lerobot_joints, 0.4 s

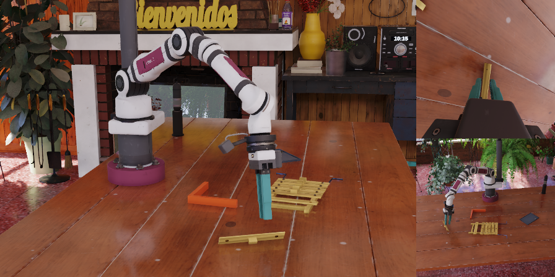R joints 40 59 63 -23 52 -71, 429 -395 59, 10 -23 -97, 37 -89 25, 20. Camera 556 -1611 514, -20 95 -23, 98 20 -1
{"j1.pos": 40.0, "j2.pos": 59.3, "j3.pos": 62.8, "j4.pos": -23.1, "j5.pos": 52.4, "j6.pos": -70.9, "grip.pos": 24}

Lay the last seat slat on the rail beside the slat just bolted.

{"j1.pos": 41.1, "j2.pos": 61.6, "j3.pos": 61.0, "j4.pos": -23.1, "j5.pos": 51.3, "j6.pos": -71.2, "grip.pos": 24}
